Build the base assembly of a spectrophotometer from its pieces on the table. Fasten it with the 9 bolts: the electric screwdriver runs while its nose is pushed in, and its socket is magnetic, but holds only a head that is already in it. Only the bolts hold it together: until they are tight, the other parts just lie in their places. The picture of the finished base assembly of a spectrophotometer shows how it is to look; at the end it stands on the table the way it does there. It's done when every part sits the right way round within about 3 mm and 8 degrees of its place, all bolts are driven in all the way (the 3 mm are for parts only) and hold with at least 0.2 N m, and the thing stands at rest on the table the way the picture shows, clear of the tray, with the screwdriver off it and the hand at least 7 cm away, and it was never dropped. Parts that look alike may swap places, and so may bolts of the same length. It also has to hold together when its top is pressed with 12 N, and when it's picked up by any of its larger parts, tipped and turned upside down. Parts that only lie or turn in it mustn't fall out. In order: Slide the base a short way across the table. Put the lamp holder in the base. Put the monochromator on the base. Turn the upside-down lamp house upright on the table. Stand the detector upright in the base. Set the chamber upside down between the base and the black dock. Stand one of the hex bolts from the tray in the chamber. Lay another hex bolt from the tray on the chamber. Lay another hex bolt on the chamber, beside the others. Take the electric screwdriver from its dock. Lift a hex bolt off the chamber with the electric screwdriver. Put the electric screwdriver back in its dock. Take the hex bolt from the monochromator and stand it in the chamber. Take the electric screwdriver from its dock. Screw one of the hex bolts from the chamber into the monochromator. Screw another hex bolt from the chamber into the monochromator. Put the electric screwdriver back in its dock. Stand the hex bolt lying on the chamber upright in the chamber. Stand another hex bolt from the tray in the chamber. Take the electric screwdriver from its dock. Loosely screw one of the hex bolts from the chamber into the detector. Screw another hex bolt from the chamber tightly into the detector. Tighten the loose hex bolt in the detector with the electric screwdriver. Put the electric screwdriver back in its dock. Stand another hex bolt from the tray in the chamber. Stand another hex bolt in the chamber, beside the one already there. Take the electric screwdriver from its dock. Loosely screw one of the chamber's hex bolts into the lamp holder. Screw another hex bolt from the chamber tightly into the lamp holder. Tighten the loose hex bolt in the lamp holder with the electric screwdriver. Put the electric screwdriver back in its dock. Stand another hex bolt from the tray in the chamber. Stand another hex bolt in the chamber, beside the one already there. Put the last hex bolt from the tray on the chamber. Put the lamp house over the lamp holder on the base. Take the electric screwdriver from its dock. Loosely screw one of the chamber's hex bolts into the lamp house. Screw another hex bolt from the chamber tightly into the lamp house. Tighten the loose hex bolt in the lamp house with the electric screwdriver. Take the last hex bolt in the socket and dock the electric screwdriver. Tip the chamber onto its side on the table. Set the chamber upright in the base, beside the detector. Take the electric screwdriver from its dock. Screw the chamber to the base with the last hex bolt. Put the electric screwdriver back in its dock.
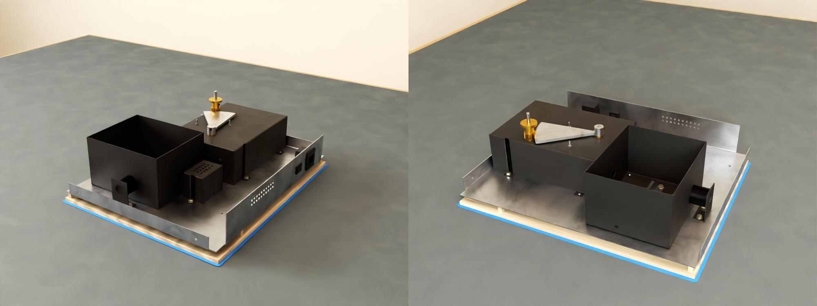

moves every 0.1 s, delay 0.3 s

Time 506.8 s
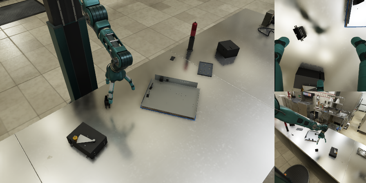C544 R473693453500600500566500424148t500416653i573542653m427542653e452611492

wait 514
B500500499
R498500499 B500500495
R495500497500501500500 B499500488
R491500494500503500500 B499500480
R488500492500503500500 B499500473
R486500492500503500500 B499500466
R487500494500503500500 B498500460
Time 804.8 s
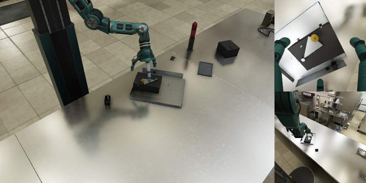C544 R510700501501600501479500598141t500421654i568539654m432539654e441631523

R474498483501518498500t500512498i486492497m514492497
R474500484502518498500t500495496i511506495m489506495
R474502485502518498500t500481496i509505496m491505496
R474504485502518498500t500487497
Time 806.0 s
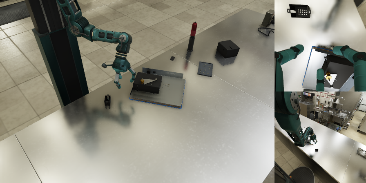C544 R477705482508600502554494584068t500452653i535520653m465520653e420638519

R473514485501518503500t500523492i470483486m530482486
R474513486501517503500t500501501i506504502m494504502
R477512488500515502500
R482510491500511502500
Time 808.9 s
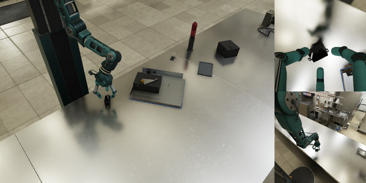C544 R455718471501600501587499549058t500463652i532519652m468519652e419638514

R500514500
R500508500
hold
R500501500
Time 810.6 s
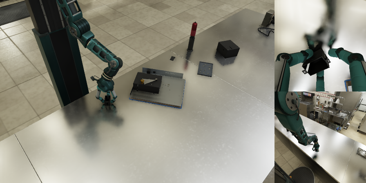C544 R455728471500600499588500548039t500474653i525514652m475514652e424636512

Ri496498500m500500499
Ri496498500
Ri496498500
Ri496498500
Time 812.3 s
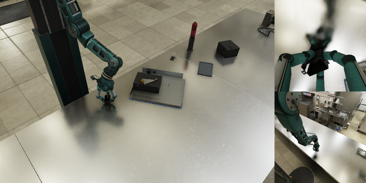C544 R456726471500600499588500548026t500477652i513508651m478513651e422637513

R500491500
hold
Ri485492492
hold
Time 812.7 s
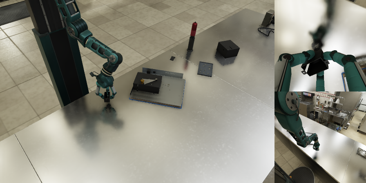C544 R455719471500600499588500548026t500477652i513508651m478513651e420638514

hold
R500499500
Re497506502
Re496512503
Re496514503
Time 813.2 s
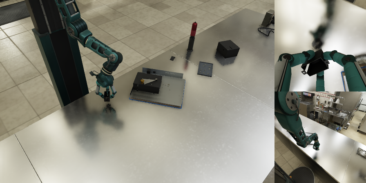C544 R456719471500600500588500548026t500477652i514508651m478513651e420637514

R500501500
Re498506501
R500500500
hold
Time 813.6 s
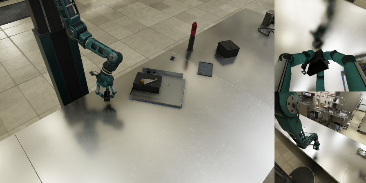C544 R456719471500600499588500548026t500477652i514508651m478513651e418642515

hold
hold
hold
hold
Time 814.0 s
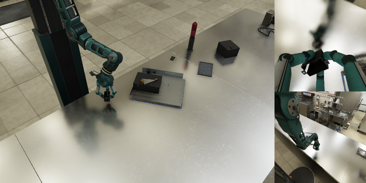C544 R455719471500600499588500548026t500477652i514508651m478513651e418643515

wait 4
Rm518489491
Rm518489491
Ri486492492m517489491
Rm517489491
Rm517489491
Rm517489491
Rm517489491
Rm517489491
Rm517489491
Rm517489491
Rm517489491
Rm517489491
Rm517489491
R500500501499498501500m517489491
R500499501499495503500m517489491
R501499503500491506500m517489491
R501498504500487508500m517489491
R501498505499485509500t500515493m517489491
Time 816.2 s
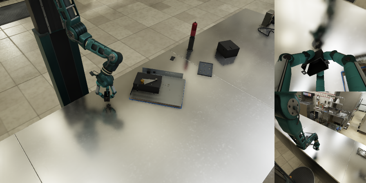C544 R455719471499600499587501550026t500477652i514508651m478513651e418643516

R501498505499485509500m517489491
R502499505500484509500i486492493m517489492
R501499506500484509500m517489492
R501498506499484509500m517489492
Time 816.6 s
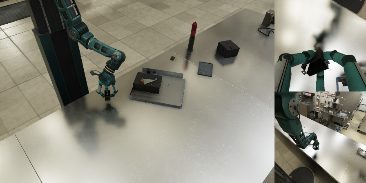C544 R456719473488599497575511566026t500477652i514508651m478513651e421642516

R501499505499484510500m517489491
R501499505499484510500m518489491
R501499505499484510500m518489491
R501499506499484509500m518489491
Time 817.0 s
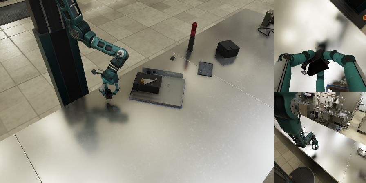C544 R456718475475596492555521581026t500477652i514508652m478513651e423642518

R501499506499485509500m517489491
R500499506499485510500i486493492m517489491
R501499506499484510500m518489491
R502499506499484510500m517489491
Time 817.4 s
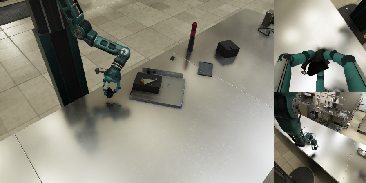C544 R456717477464592484530528591026t500477652i513508652m478513651e425642520

R501499506499485510500m517489491
R501499506499485510500m517488491
R501499506499484510500m517488491
R500499506499484510500m517488491
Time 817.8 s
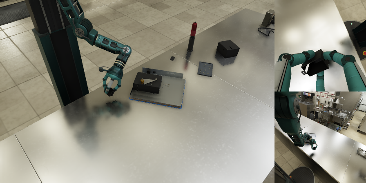C544 R456717480455585473503532595026t500477652i513508651m478513651e426642523

R500500506499485510500m517488491
R500500506499485510500m517488491
R501499506499485510500i487493493m517488491
R500500506498485510500i487493493m517488491
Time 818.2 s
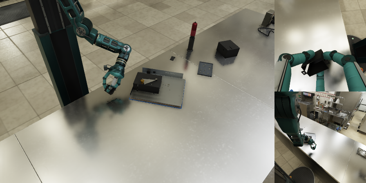C544 R456716482450577461476531592026t500477652i513508651m478513651e425642526

R501500506498485510500i487493493m517488491
R501500506498485510500i487493493m517488491
R501500506498485510500i487493493m517488491
R500500506498485510500i487493493m517488491
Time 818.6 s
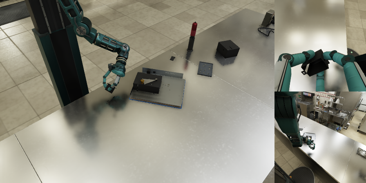C544 R457716484449568448452527583026t500477652i513508651m478513651e424642528

R500500506498485511500i487493493m517488491
R500501506498485511500i487493493m517488491
R501501506498485511500i487493493m517488491
R500500506498485510500i487493493m517488491
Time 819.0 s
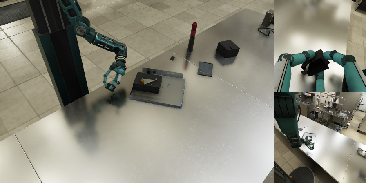C544 R457715486453559435430520569026t500477652i513508651m478513651e422643530

R500500506497485510500i487493493m517488491
R500501506497485511500i487493493m517488491
R501501506497485511500i487493493m517488491
R500501506497485510500i487493493m517488491
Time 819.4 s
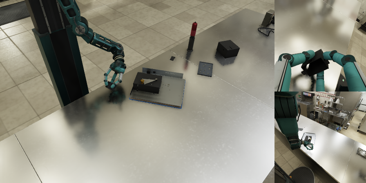C544 R458715488460549423414509551026t500477652i513508651m478513651e418644531

R500501506497486510500i487493493m517488491
R500501506496486511500i487493493m517488491
R500502505496485511500i487493493m517488491
R500503505496485510500i487493493m517488491
